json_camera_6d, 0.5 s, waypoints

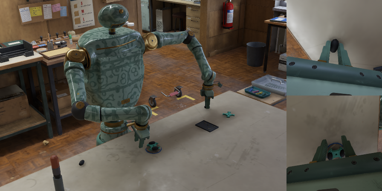R -23 240 1801, -9 75 65, -47 -61 64, 38. L 413 66 2270, 4 91 41, 10 41 -91, 20. Base. Camera 1797, -4 -91 -41
{"right": {"position": [-0.023, 0.240, 1.801], "rotation": [-0.880, 0.247, -0.405, -0.466, -0.612, 0.638], "gripper": 0.038}, "left": {"position": [0.413, 0.066, 2.270], "rotation": [0.994, -0.074, 0.074, 0.098, 0.409, -0.907], "gripper": 0.020}, "base": [0.000, 0.000, 0.000]}

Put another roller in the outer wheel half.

{"right": {"position": [-0.205, 0.262, 1.764], "rotation": [-0.594, 0.406, -0.694, -0.804, -0.315, 0.504], "gripper": 0.038}, "left": {"position": [0.413, 0.066, 2.269], "rotation": [0.994, -0.076, 0.073, 0.098, 0.408, -0.907], "gripper": 0.016}, "base": [0.000, 0.000, 0.000]}
